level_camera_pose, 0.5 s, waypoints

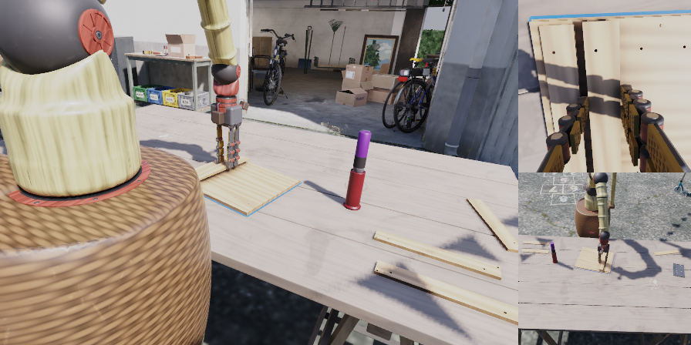R -92 390 966, 0 100 -1, 79 -1 -62, 37. Base. Camera 437, 2 41 91, 100 -4 0
R477597491500600499579499438037 B500500500

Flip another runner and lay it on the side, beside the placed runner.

R477598491500600500579499438031
